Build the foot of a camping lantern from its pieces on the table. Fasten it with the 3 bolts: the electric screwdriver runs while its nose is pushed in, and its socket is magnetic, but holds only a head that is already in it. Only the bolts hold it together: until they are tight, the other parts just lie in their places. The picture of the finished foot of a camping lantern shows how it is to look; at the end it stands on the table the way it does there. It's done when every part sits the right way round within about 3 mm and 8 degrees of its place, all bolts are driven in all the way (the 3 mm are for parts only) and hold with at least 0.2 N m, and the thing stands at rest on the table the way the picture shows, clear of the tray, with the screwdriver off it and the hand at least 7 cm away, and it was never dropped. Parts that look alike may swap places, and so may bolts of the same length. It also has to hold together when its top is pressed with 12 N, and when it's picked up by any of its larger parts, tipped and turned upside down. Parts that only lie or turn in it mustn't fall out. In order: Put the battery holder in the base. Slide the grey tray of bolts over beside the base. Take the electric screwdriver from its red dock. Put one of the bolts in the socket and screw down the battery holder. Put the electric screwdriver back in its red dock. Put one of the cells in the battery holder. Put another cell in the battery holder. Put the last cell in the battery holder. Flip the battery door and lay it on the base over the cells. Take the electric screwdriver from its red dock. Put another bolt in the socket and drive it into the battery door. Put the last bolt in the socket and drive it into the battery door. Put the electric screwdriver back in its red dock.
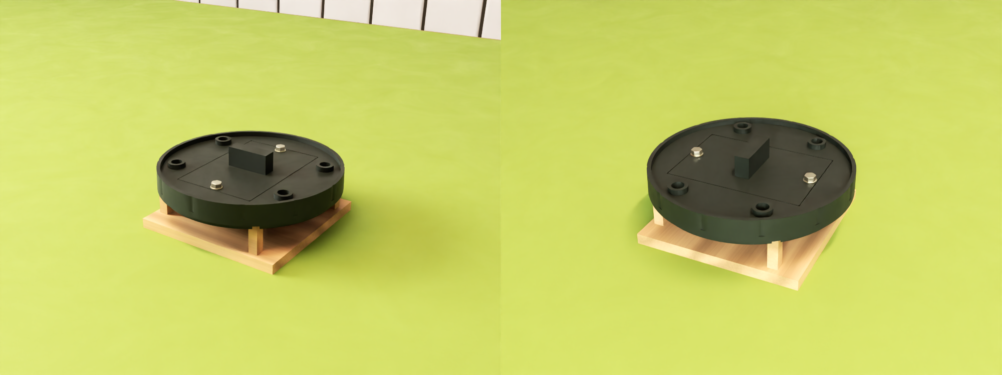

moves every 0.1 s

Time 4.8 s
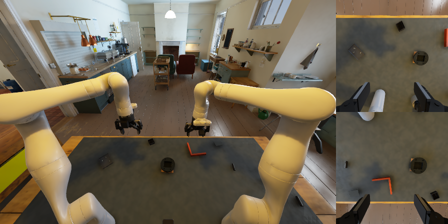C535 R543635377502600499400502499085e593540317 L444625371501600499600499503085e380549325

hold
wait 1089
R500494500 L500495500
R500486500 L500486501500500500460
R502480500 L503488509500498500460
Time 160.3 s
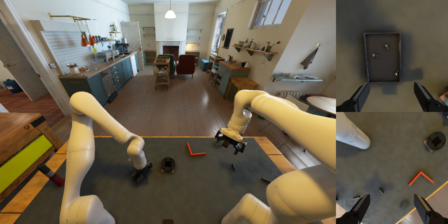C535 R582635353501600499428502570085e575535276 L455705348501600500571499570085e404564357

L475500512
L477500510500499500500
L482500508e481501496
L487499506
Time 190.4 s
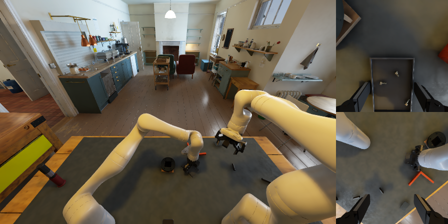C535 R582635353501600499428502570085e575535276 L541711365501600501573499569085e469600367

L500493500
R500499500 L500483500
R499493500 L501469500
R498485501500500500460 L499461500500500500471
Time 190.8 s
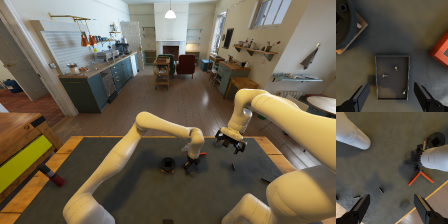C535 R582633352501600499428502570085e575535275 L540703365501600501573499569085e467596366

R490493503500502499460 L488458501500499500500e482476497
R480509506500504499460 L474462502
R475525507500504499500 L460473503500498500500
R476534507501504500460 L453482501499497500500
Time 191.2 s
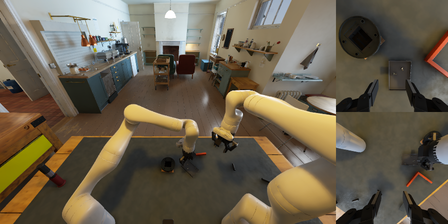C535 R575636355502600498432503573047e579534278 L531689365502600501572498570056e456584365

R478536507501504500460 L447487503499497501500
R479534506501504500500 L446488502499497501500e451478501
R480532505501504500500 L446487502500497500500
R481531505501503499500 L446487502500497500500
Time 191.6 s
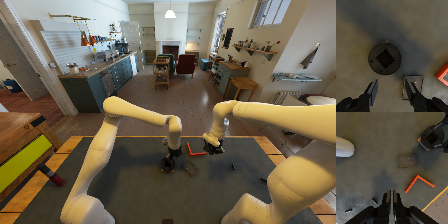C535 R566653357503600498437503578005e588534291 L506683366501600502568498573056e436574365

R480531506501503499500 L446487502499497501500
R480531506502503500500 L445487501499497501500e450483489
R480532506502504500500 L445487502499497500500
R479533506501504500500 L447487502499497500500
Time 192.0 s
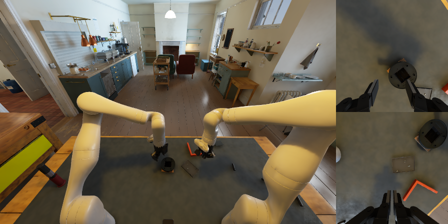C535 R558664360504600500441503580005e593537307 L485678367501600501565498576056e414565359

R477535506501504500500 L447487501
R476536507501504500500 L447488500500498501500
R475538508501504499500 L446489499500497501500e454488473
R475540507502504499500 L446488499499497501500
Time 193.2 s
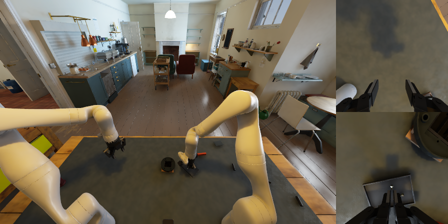C535 R539704365506600500451502587005e572556348 L415662362501600501555498583056e361555314

L447488491499497500500
L447488491500497500500
L447488491500497501500
L447489490499497501500
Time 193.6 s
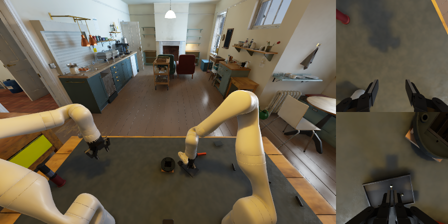C535 R539704365505600501451502587005e572556347 L392656358501600502552498585056e349559296

L447489489499497500500
L448489489500497500500
L448489488500497501500
L448489488499497501500
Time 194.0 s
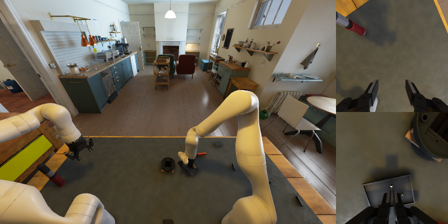C535 R539704365505600501451502587005e572556347 L371651352501600502549498587056e342565280

L448489487
L448489486499497501500
L449488487500497500500
L448489488500497501500
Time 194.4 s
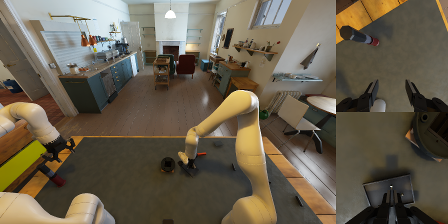C535 R539704365505600501451502587005e572556347 L349646346502600502545498589056e339570269

L447490487499497501500
L446489487499497501500e492513491
L448490487500497500500
L450492488e496506495
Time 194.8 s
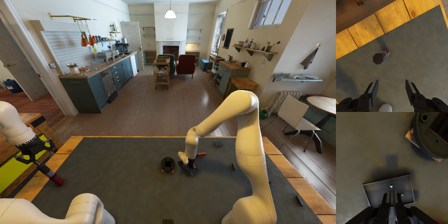C535 R539704365505600501451502587005e572556347 L327642341502600502542498591056e335576263

L459502491499498501500e502498498
L471513494499498501500
L484517497
L493516499
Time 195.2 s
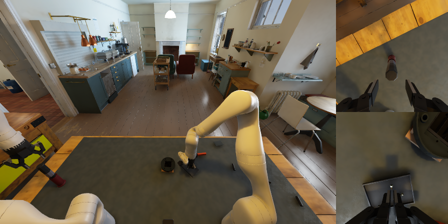C535 R539704365505600501451502587005e572556347 L316647338501600501540499591056e334578262

L500510501
hold
hold
hold
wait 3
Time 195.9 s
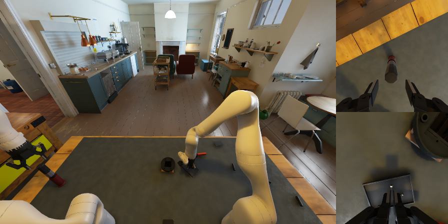C535 R539704365505600501451502587005e572556347 L317648338501600501540499591056e334578262

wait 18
L499503500
L499509500500499500500
L499516499
L499519499
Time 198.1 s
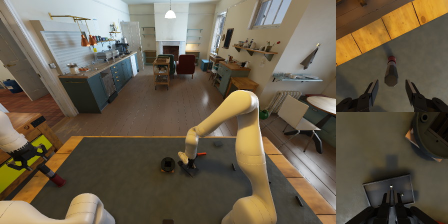C535 R539704365505600501451502587005e572556347 L316651338501600501540499592056e333580262

L499519500
L500518500
L500516500
L500512499
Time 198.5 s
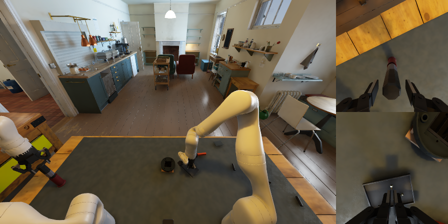C535 R539704365505600501451502587005e572556347 L316660338501600501540499592056e331583261

L500509500
L500504500
hold
hold
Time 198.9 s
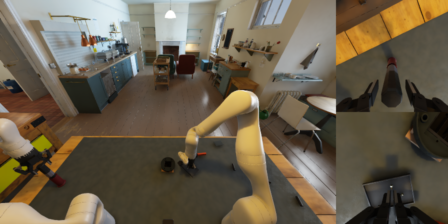C535 R539704365505600501451502587005e572556347 L316662338501600501540499592056e331584260

L500500500500500500460
L500500500500500500460
L500500500500500500460
hold
L500500500500500500464
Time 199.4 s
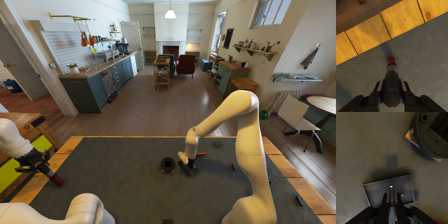C535 R539704365505600501451502587005e572556347 L316662338501600501540499592032e331584260

hold
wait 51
L500499500
R501503500 L500492500
R502506500 L500482500
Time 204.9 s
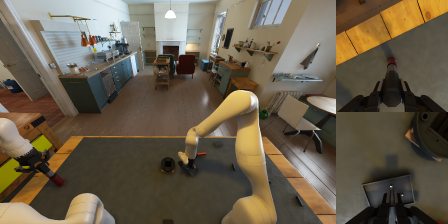C535 R539705365505600501451502587005e572556347 L316660338501600501540499592032e331583260

R502507499 L500470501
R500505500500499500500 L500463501e508487504
R500504500 L500460501
R500503500 L500462499
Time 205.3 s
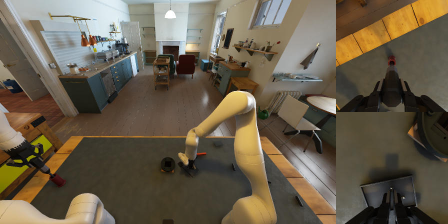C535 R540707365505600501450502587005e570557349 L316645338501600501540499592032e334578262

R499502499 L499465499
R499502499 L499468500e512483506
R499502499 L500476501e513483505
L501483501e512485504
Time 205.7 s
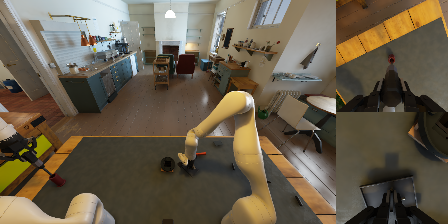C535 R539707365505600501450502587005e570557349 L316634338501600501540499592032e339571264

R500502500 L500492499
R500502500 L500496500
hold
R500502500500500500495
hold
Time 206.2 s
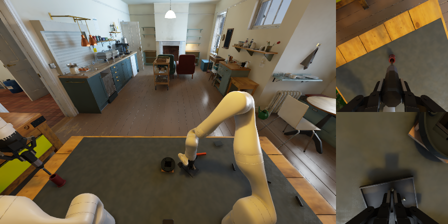C535 R539707365505600501450502587004e570557349 L316632338501600501540499592032e341569265

hold
hold
hold
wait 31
R500501500 L500498500
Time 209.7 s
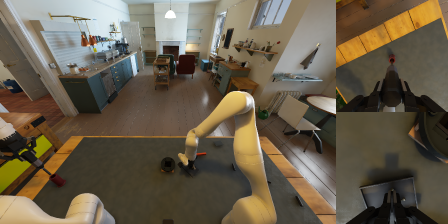C535 R539707365505600501450502587002e570557349 L316632338501600501540499592032e341569265

R500496500 L502492501
R500488500 L506484502
R500474501 L520484507
R500464501500501500500 L535491511
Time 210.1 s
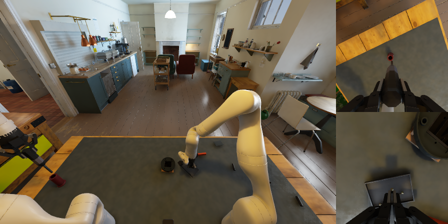C535 R539700365505600501450501587002e572554346 L322628340501600501540499592032e343566266

R496456503499505503500 L545496515
R492453504497509506500 L549497516
R488460505495512511500 L551498517
R486471504493512516500 L552498517
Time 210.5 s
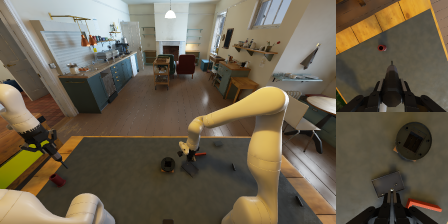C535 R535683366494600497462500593002e584547335 L342627347500600501539499592032e350559269

R487484504491511520500 L551498517
R488494504490509524500 L550498516
R490502504489507526500 L551498516
R491504503490506527500 L551498517
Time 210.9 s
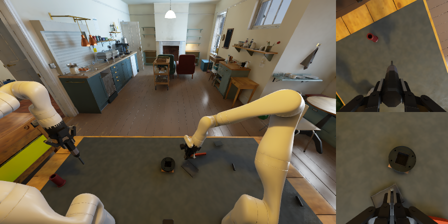C535 R530681367462591487473503596002e605553339 L364627354500600501540499592032e358553274

R492505503489506527500 L551498517
R493506502489505527500 L551498516
R494507502489504526500 L551498515
R494508502489503526500 L551498513
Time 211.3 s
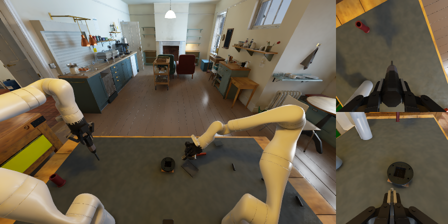C535 R527683367430568477477508597002e635578351 L386627360500600500540499592032e366547283

R494508502488503526500 L551498513
R494509502488503527500 L552498512
R495509502488502526500 L552498511
R495508502489501525500 L552497511
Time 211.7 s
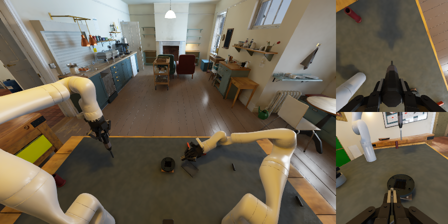C535 R524686368410533471475516596002e657618355 L408627365500600500540499592032e376542292

R496506501490501520500 L552497510
R496505500492501515500 L552498509
R498503501496500508500 L552499507
L553498506
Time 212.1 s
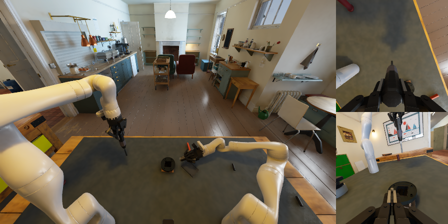C535 R523688368406514470473520594002e661645353 L427626368500600500539500592032e386540302

R500500500500500500500 L553498505
L552498505
L552498504
L553499502
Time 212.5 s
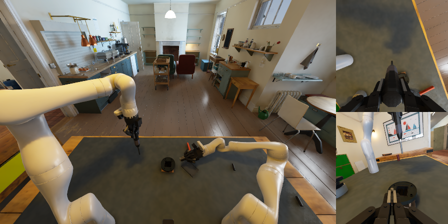C535 R523688368406514470473520594002e661645353 L452626370500600500539500592032e394541315

L553499500
L553498500e525508532
L553497500
L553498499
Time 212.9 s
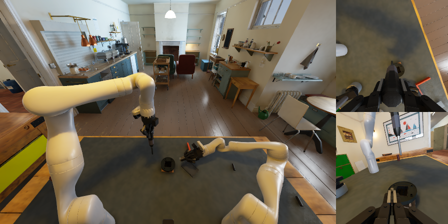C535 R523688368406514470473520594002e661645353 L474625370500600500539500592032e406545329

L553499499
L553499499
L553499499
L554499499
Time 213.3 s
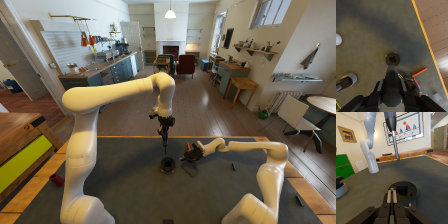C535 R523688368406514470473520594002e661645353 L497625370500600500539500592032e423550340

L553499499e545518518
L549500499
L539506500
L527514499
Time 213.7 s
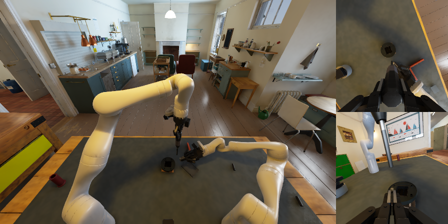C535 R523688368406514470473520594002e661645353 L516627369500600500540500592032e442558346

L514517500
L506514500
L501507501
hold
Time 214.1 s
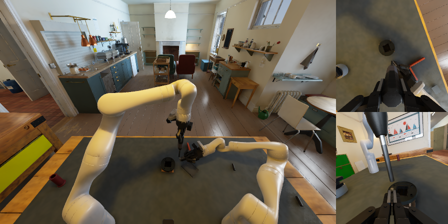C535 R523688368406514470473520594002e661645353 L518633370501600501540499592032e444560348

hold
hold
hold
hold
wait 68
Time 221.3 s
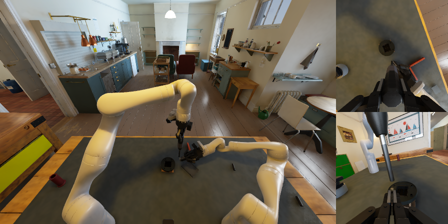C535 R523688368406514470473520594002e661645353 L518632370501600501540499592032e444559348

R499498501
R497495502
R496494502
R496494502
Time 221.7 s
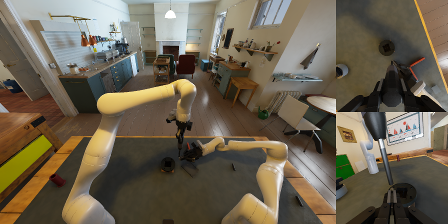C535 R521686369406514470473520594002e660644354 L518632369501600501540499592032e444559348

R498494501
R499495501
R500496501
R500497500
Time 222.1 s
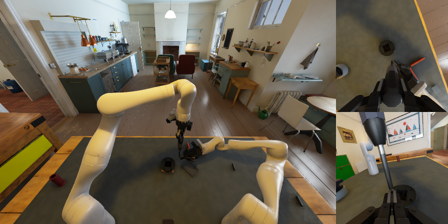C535 R521684369406514470473520594002e660642354 L518632370501600501540499592032e444559348

R500499499
R499499498
R499500498
R499500497
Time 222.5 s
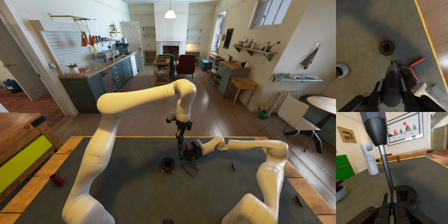C535 R521684368406514470473520594002e660642354 L518632369501600500540499592032e444559348

R500499498505500498500 L500500500
R501499500512500496500
R501498502515500494500
R501498502515500495500
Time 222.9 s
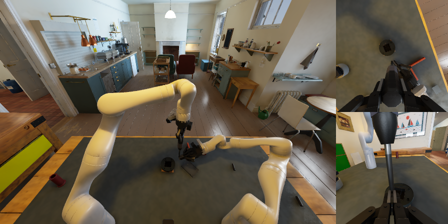C535 R521684369407525473474506596002e661635354 L518632369501600500540500592032e444560348

R501498502511499497500
R501499502
hold
hold
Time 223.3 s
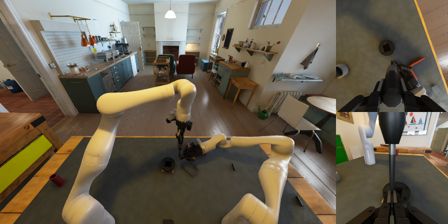C535 R521684369408528474473500596002e660631353 L518632369501600501540499592032e444559348

hold
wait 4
L500500500500504500500
L500500500501512500500
R500499500 L500499500501518500500
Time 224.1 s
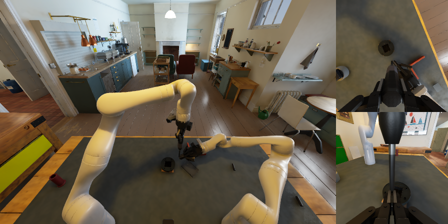C535 R521684369408528474473500596002e660631353 L518632369501600501544499590032e443559348

L500499500500519500500
L500500500500519500500
L500500500500519500500
L500500500500519500500
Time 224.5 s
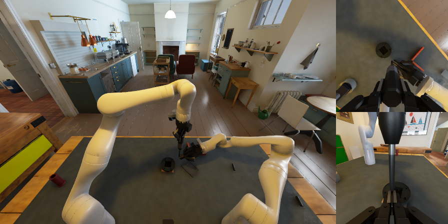C535 R521684369408528474473500596002e660631353 L518632369501600501570499572032e443561349

L500500500500519500500e498506507
L500500500500520500500
L500498500500520500500
L500498500500519500500
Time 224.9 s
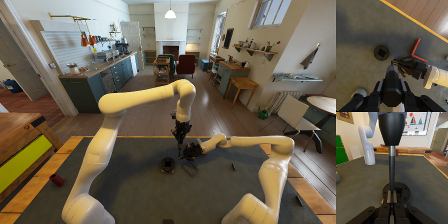C535 R521684369407528474473500596002e660631353 L518633370502600500586498552032e443563352

L500498500500519500500
L500499500500519500500
L500499500500519500500
R500500500 L500498500500519500500
